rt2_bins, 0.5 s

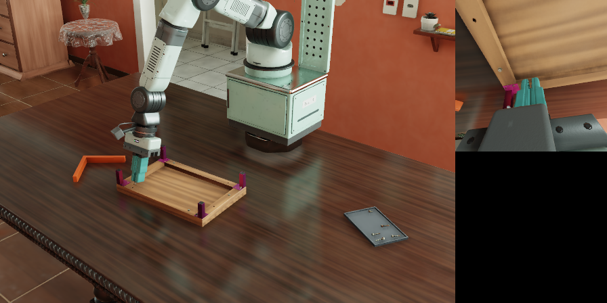R 516 -91 47, 28 2 -96, -9 100 0, 5. Camera 1365 983 815, -67 -58 -46, -65 76 0

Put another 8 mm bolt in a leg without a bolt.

0 131 128 127 128 128 128 242
